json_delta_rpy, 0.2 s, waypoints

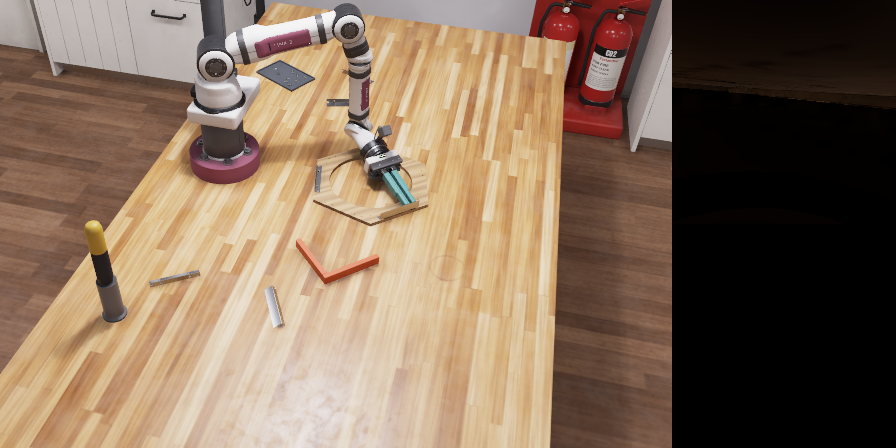R 465 -51 23, 66 -72 -24, 74 67 1, 6. Camera 603 -1361 1107, -17 73 -66, 97 25 2

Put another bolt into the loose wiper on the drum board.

{"arm": {"rotation": {"roll": 0.1, "pitch": 0.1, "yaw": 0.0}, "grip": 0.26}}
